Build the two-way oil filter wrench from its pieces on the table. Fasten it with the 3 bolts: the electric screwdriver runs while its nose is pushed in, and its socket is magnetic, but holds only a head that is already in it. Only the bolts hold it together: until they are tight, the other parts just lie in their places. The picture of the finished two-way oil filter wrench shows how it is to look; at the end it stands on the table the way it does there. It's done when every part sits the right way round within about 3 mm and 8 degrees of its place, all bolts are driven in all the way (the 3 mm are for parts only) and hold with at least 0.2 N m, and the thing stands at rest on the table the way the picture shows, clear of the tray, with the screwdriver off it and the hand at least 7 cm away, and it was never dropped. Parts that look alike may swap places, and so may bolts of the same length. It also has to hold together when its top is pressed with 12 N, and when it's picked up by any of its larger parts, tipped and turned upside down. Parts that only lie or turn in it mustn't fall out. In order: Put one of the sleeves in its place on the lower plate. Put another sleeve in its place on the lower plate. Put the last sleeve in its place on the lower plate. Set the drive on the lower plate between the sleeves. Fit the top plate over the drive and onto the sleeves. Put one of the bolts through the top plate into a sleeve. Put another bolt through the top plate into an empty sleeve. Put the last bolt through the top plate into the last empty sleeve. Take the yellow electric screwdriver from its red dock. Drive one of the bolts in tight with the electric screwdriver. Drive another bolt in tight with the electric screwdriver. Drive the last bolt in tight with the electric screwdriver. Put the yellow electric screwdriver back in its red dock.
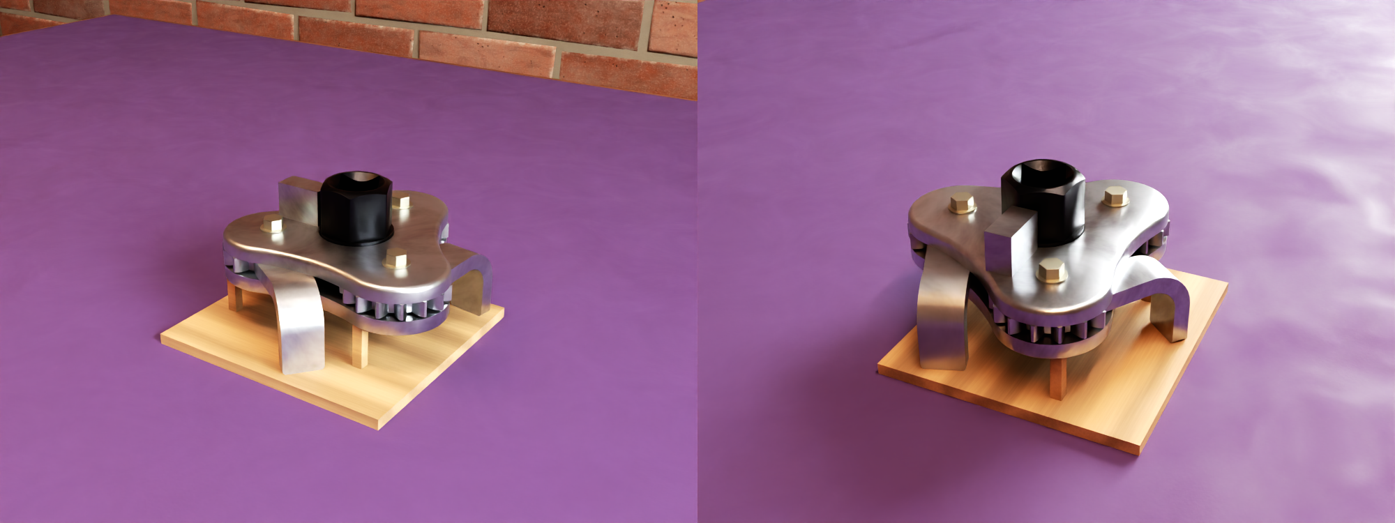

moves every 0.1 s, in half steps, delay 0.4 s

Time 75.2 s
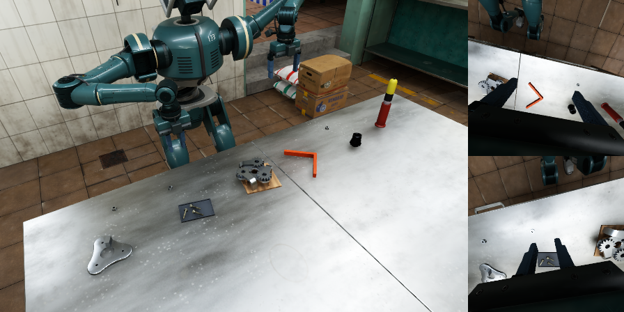C538 R449666466500600500587500549034e374608471 L551628545500600500587500549110e572566616

R478562486
R489534491
hold
hold
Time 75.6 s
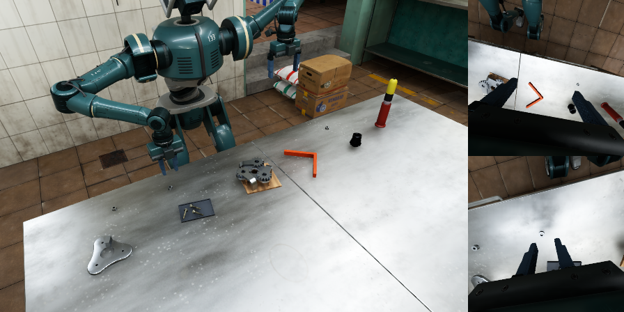C538 R441685460500600501587500549034e370613473 L551628545500600500587500549110e572566616

hold
hold
R500500500
hold
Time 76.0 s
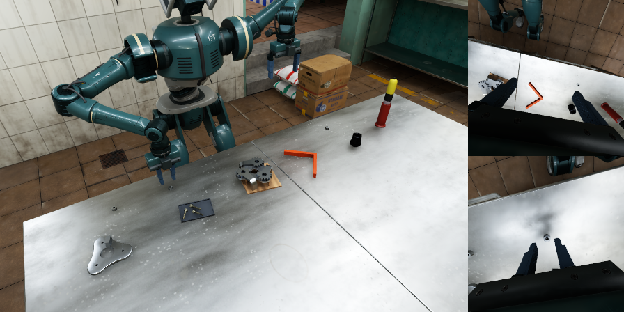C538 R440690459500600500587500549034e369614474 L551628545500600500587500549110e572566616

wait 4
R500502500
R503514499
R506530499500500500491
R506534499
R501530498
R500522500
R500514500
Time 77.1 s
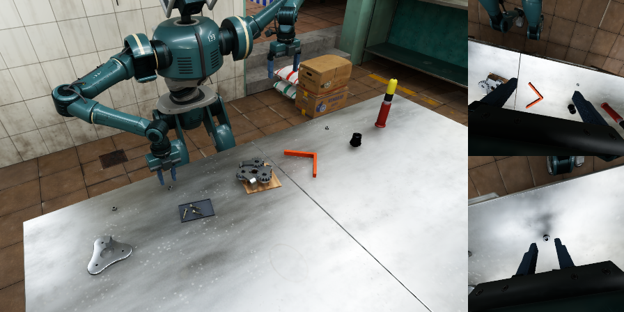C538 R441693459500600500587500549029e371615473 L551628545500600500587500549110e572566616

R500508500
R500506500
hold
R500502500
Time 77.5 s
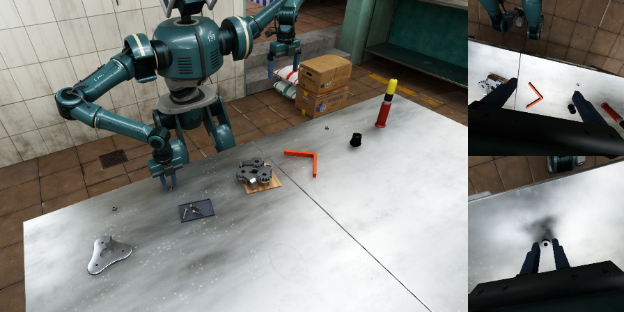C538 R441698458500600500587500549025e372617473 L551628545500600500587500549110e572566616

R500500500500500500475
hold
R500500500
hold
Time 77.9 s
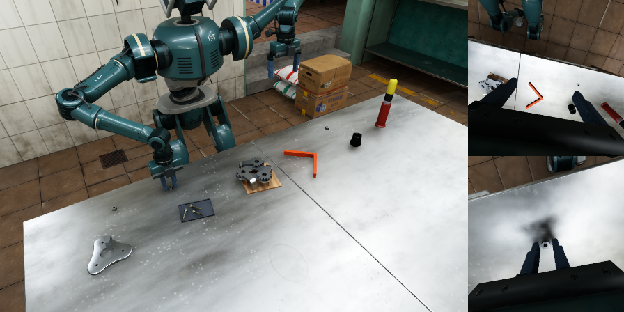C538 R441699458500600500587500549025e372617473 L551628545500600500587500549110e572566616

hold
hold
hold
hold
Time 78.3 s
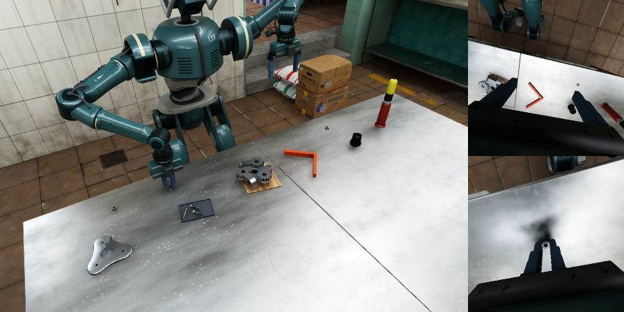C538 R441699458500600500587500549016e372617473 L551628545500600500587500549110e572566616

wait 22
R502488501
R505470503
R526454507497500501500
R552446514
R577448520497500498500
R589456523495500497500
R597468526495500497500
R600474525495500497500
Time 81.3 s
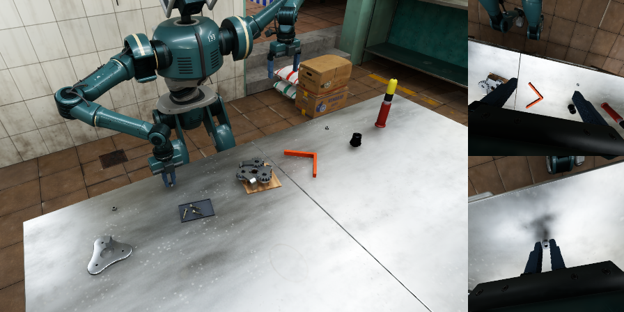C538 R444692460500600499587501549016e375615471 L551628545500600500587500549110e572566616

R600478525495500497500
R600480525493500496500
R602484527493500496500
R602488529493500496500e599494497
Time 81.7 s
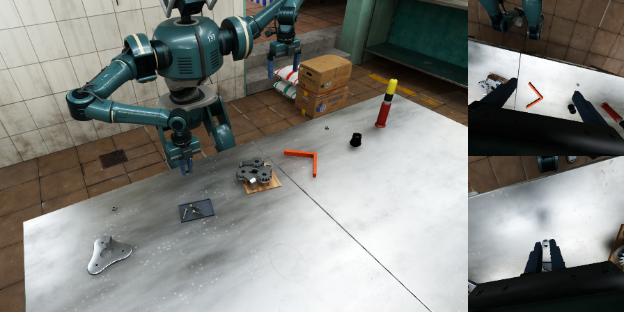C538 R463683464501600496587501549016e391615465 L551628545500600500587500549110e572566616

R603490528493500496500
R602492527493500496500
R602498527495500497500
R602500527495500497500
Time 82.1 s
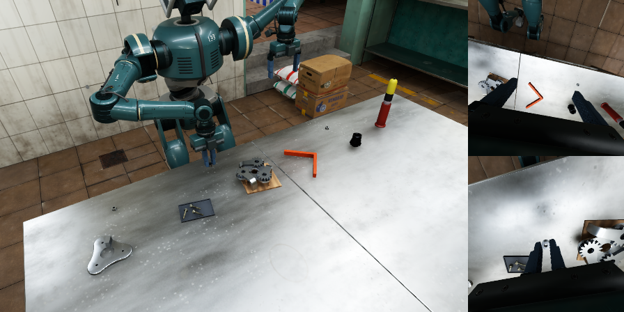C538 R484680470504600492588501548016e411615463 L551628545500600500587500549110e572566616

R597508526495500497500
R588514525496500495500
R564522519
R536524511
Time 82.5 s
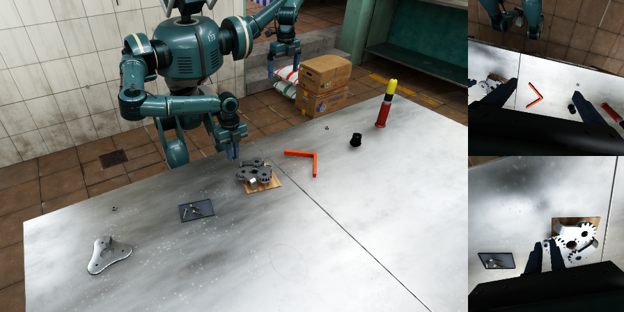C538 R505679476505599487588501548016e432615467 L551628545500600500587500549110e572566616

R512520503498500499500
hold
hold
R500500500
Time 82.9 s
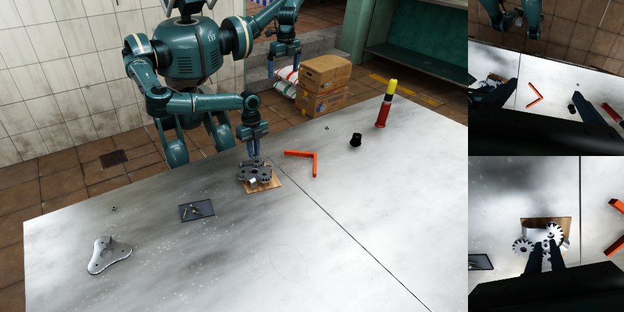C538 R521682480507599485588501548016e445617472 L551628545500600500587500549110e572566616

hold
hold
hold
hold
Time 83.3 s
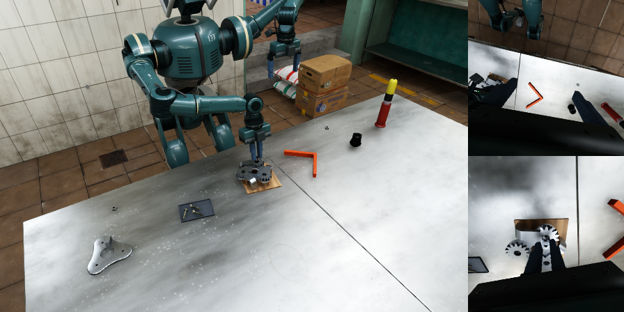C538 R522684480508599485588501548016e445618473 L551628545500600500587500549110e572566616

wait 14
R501504498
R503510499
R502514501
R502512501
R500510500
R500508500500498500500
R499504502
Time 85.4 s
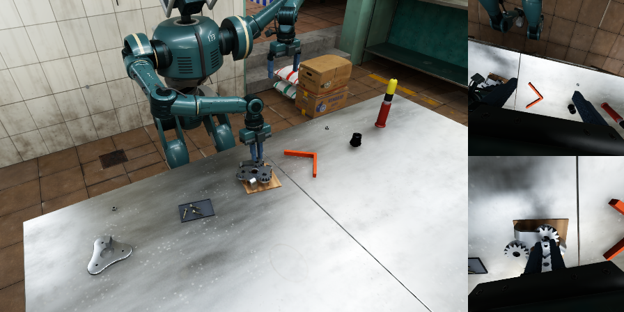C538 R523685480508599485588501548016e446619473 L551628545500600500587500549110e572566616

R498502503
hold
R497504505
R497504505502500501500
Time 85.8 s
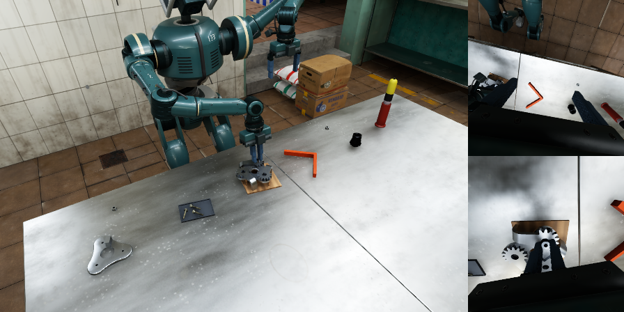C538 R523687481508599485587501549016e446620473 L551628545500600500587500549110e572566616

R498504503503500502500
R498502503510500506500
R498502503518500509500
R499502502521500511500
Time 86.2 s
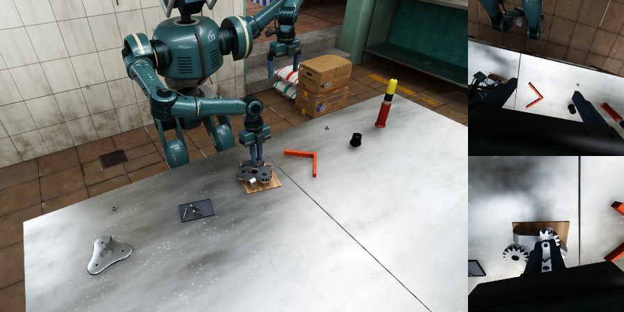C538 R522687481508599485587501549016e446620473 L551628545500600500587500549110e572566616

R501504503520500510500
R500504500
R500502500503500502500
hold
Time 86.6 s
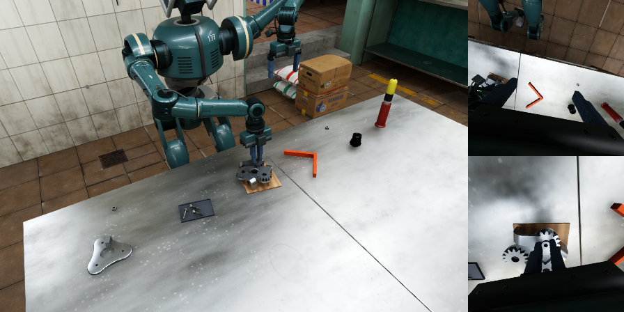C538 R522687481503600495587500549016e447621474 L551628545500600500587500549110e572566616

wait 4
R500500500502500501515
R500500500502500501509
R500500500500500500500
hold
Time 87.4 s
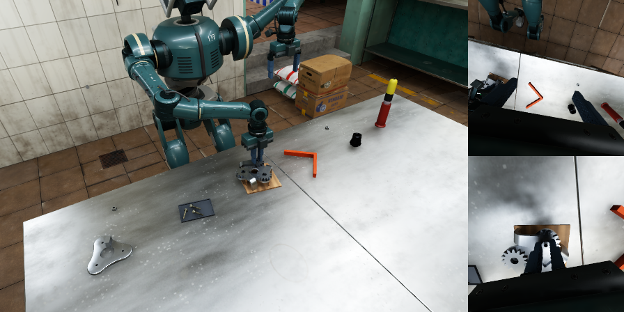C538 R522688481500600499587500548016e448621475 L551628545500600500587500549110e572566616

R500500500
hold
hold
hold
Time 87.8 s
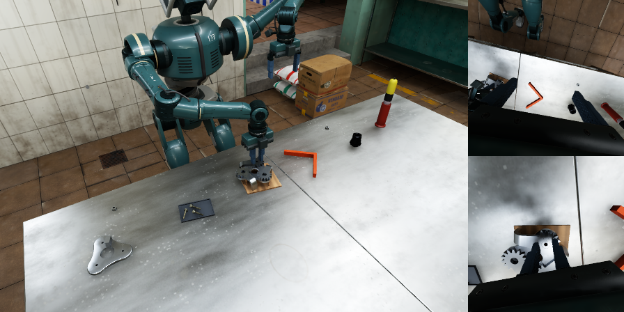C538 R522688481500600500587501548025e448622475 L551628545500600500587500549110e572566616

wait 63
R494490498
R484476495
R459470483500502500500
R428474471500506500506
R405484463500508500500
R396490462500508500500
R393494460502508501500
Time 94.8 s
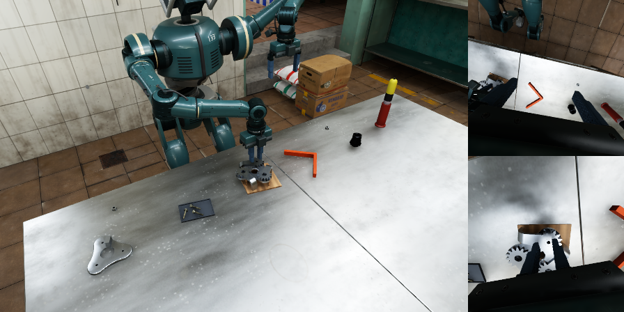C538 R518684480500600500588501548025e444619472 L551628545500600500587500549110e572566616

R391496459502508501500
R393500460501508503500
R393502460499508502500
R393504460500508500500
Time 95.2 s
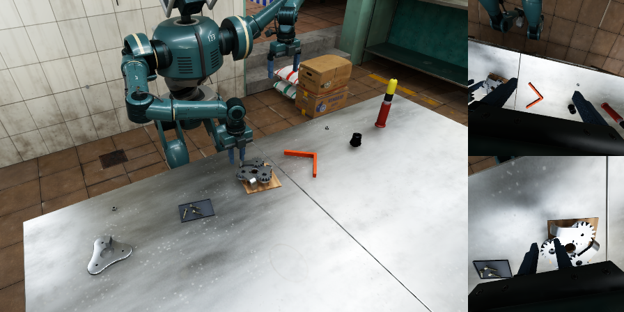C538 R497681472500600500590500543031e423617465 L551628545499600500587500549110e572566616

R393504460502510501503
R393504460502510501500
R393506460502510501500
R393506460499510502500
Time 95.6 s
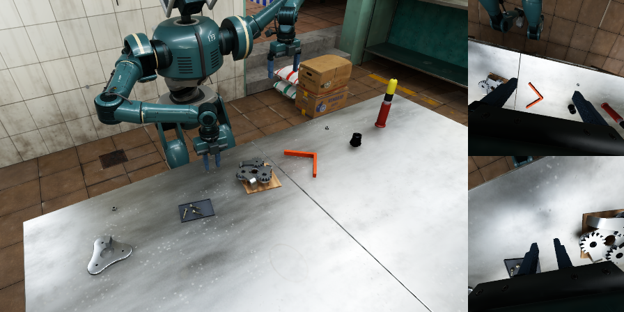C538 R475681464500600499593500538031e401616464 L551628545499600500587500549110e572566616

R393508460499510502500
R393508460500510500500
R394510461502510501500
R393510460500510500500
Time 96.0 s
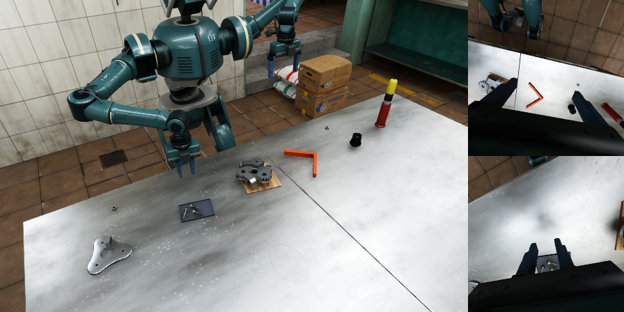C538 R453682455500600500595500531034e380615469 L551628545499600500587500549110e572566616

R393510460500508500500
R393512460499508502500
R395514460499508502500
R397516461500508500500
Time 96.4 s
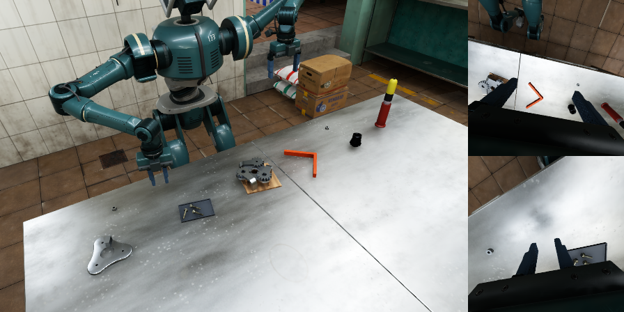C538 R430684447500600500597500524034e364614478 L551628545500600500587500549110e572566616

R402518464500506500500
R418516472500504500500
R444514481500504500500
R468506487
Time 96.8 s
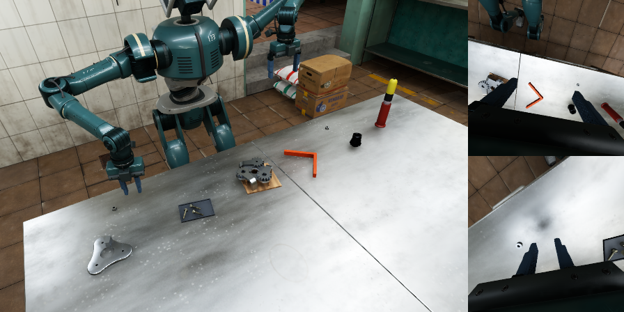C538 R409687439500600500598500518034e354612486 L551628545500600500587500549110e572566616

hold
R498500499
hold
hold
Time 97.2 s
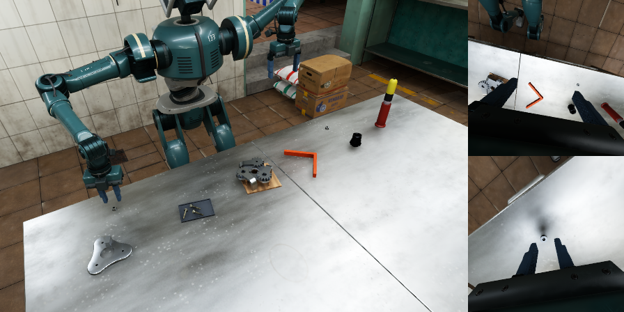C538 R396690434500600500599500516034e350612490 L551628545500600500587500549110e572566616

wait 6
R500502500
R502516501
R502532501502500501491
R502536501
R503530499
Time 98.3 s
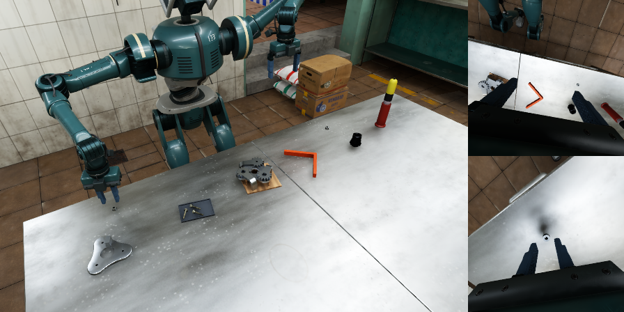C538 R395690434500600500599500516034e350612490 L551628545500600500587500549110e572566616

R500522500
R498514499
R500508500
R500506500
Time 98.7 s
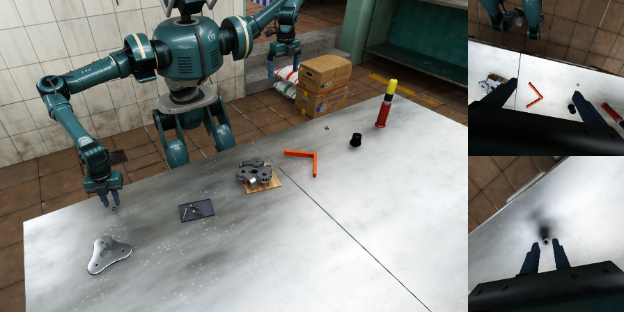C538 R396696434500600501599500516025e352614488 L551628545500600500587500549110e572566616

hold
hold
R500500500500500500475
hold
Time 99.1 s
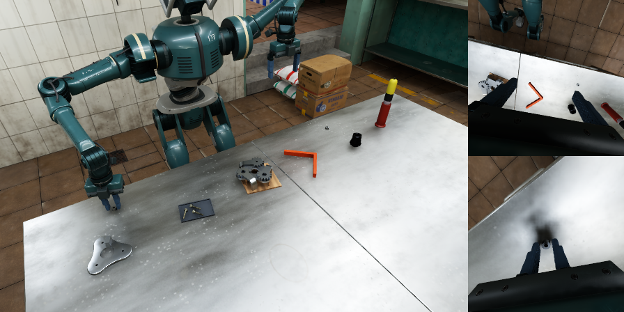C538 R396698434500600501599500516025e352614488 L551628545500600500587500549110e572566616

hold
hold
hold
hold
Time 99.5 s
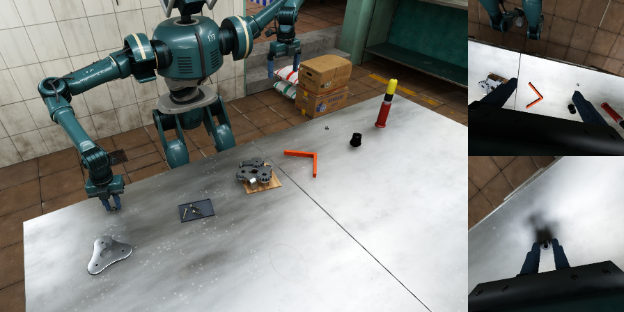C538 R396699434500600501599500516017e352614488 L551628545500600500587500549110e572566616

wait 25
R503492499
R506474502497500501500
R525458506
R554448515
R582450524498500499500e516490482
R596458528496500500500
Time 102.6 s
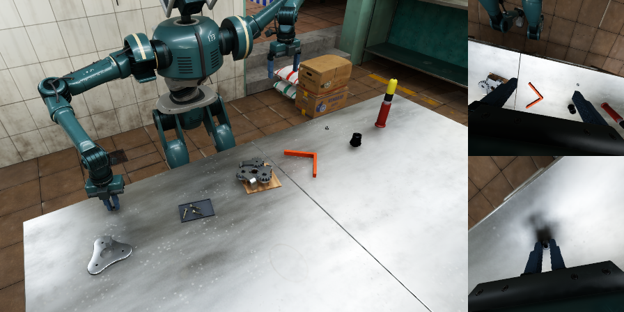C538 R396698434500600501599500516016e352614488 L551628545500600500587500549110e572566616

R602466529
R608474531497500498500
R611476530497500498500e554502456
R611480530496500500500
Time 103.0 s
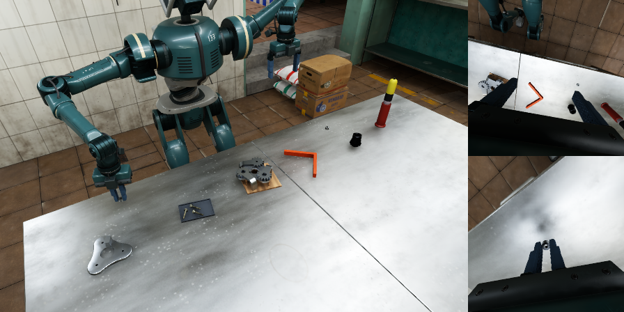C538 R408688438500600498599501516016e354612485 L551628545500600500587500549110e572566616

R608482531496500500500
R607486533495500497500e573504456
R607488533495498497500 Le497508501
R607488533494498498500
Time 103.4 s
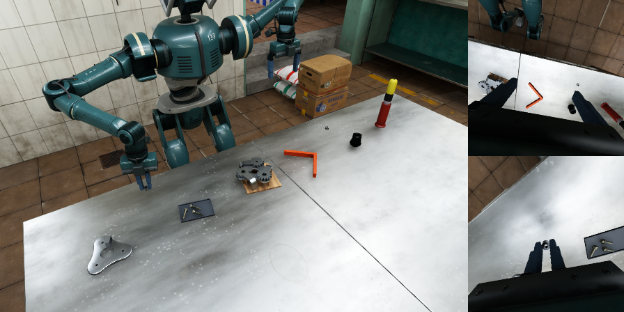C538 R431682444500600495599501515016e365613476 L551628545500600500587500549110e572565616

R608490531496500500500
R608496531496500500500
R611496530495500497500
R610496532495500497500
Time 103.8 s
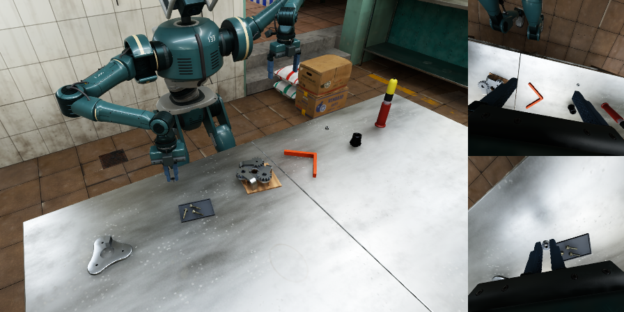C538 R453679451501600492599500516016e382613468 L551628545500600500587500549110e572566616

R610500532496500500500
R610502532496500500500
R608508531497500498500
R602514529497500498500
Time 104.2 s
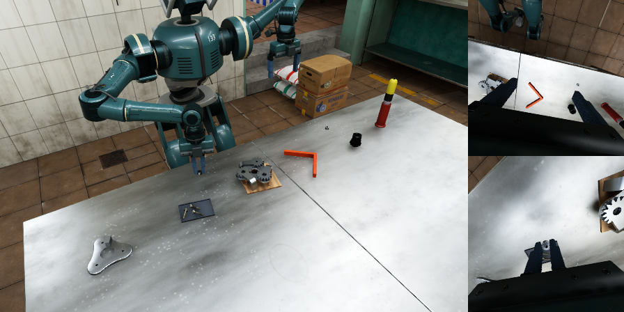C538 R476678457502599488599500516016e403614463 L551628545500600500587500549110e572566616

R584520525497500498500
R554526515
R525524506
R509514501
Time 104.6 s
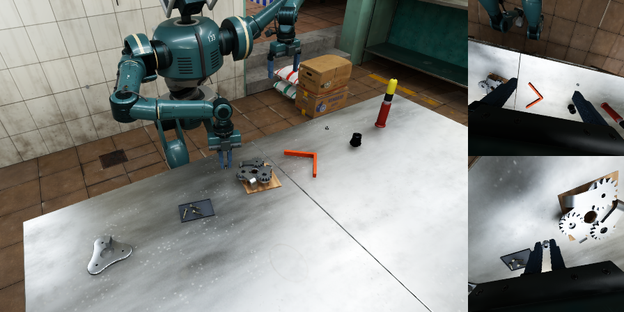C538 R499679464502599486599501516016e426616465 L551628545500600500587500549110e572566616

hold
hold
hold
hold
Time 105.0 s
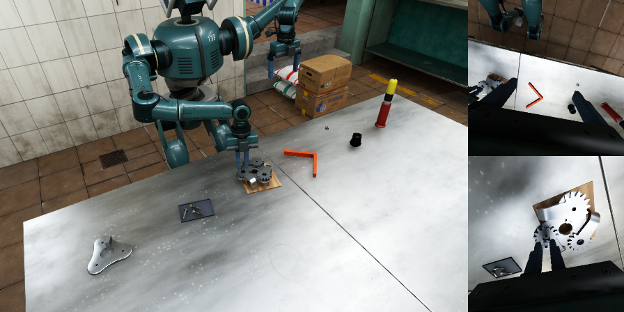C538 R509684467502599484599500515016e434619467 L551628545500600500587500549110e572566616

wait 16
R500504500499500502500
R500508500
R500512500
R498512499
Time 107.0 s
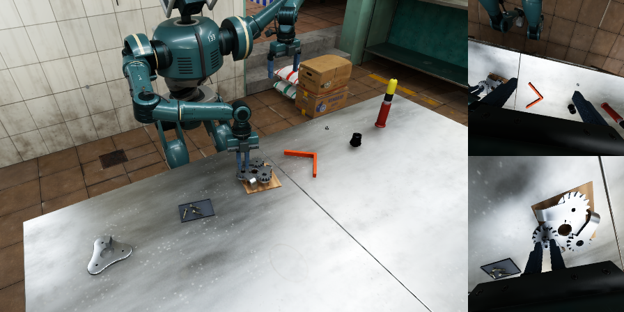C538 R509684467502599484599500516016e433619467 L551628545500600500587500549110e572566616

R500512500
R500510500
hold
R499502502
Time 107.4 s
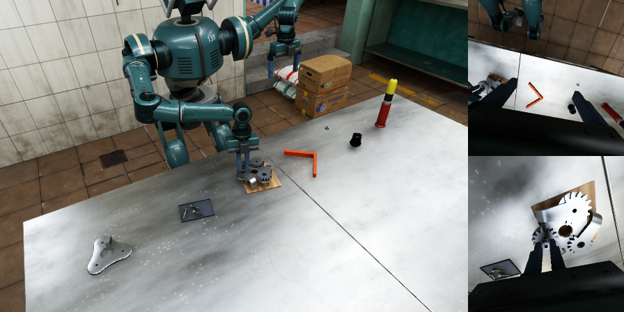C538 R509686466502599484599501516016e434620468 L551628545500600500587500549110e572566616

R500502504
R500502504
R500502504
R500502504503500499500
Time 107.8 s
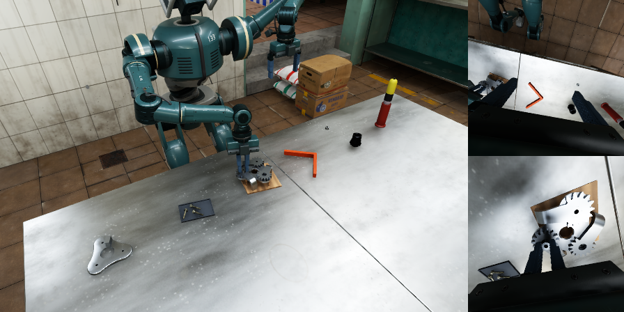C538 R509687467502599484599501516016e434620468 L551628545500600500587500549110e572566616

R501502503509500501500
R501502503518500502500
R501502503521498504500
R499502502522498502500
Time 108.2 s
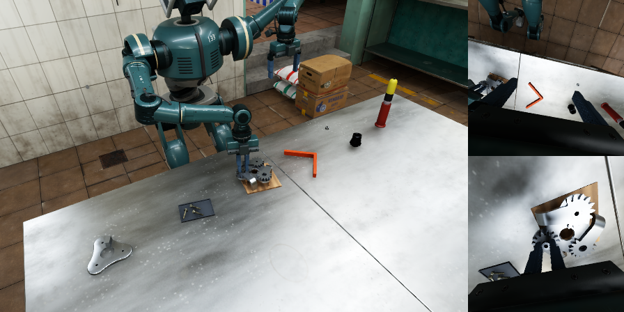C538 R509687467502599484599501515016e434620468 L551628545500600500587500549110e572566616

R499502502517500504500
R500502500
R500502500502500501500
hold
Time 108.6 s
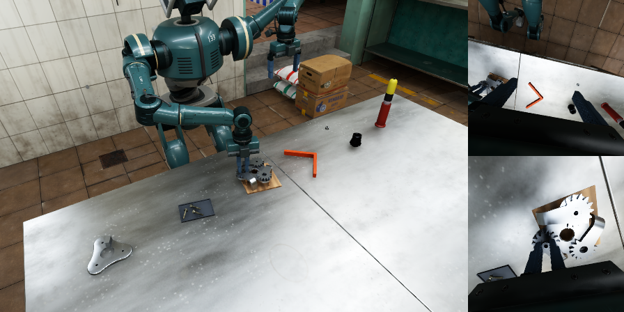C538 R509687467500600497599500516016e434622468 L551628545500600500587500549110e572566616

hold
hold
hold
R500500500500500500514
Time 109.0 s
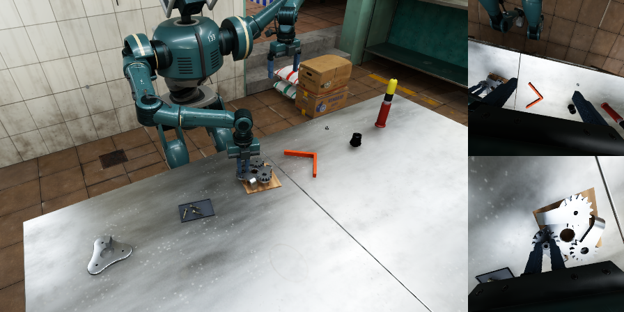C538 R509688467499600501599501516016e435622468 L551628545500600500587500549110e572566616

R500500500500500500510
hold
hold
hold
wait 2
